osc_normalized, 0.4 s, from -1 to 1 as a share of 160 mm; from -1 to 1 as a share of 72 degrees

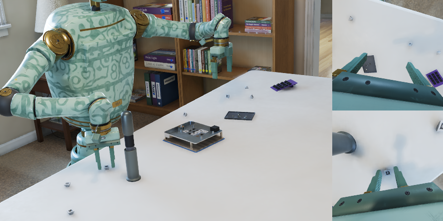R 414 -352 781, 0 0 -100, -68 -74 0, 34. L 452 364 915, 0 0 -100, 1 100 0, 110. Base. Camera 1481 -1357 1476, -58 74 -34, 80 59 -8

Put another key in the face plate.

[0.003, -0.001, -0.014, 0.002, 0.003, 0.000, 0.38, 0.000, 0.000, 0.000, 0.000, 0.000, 0.000, -1.00, 0.000, 0.000, 0.000]
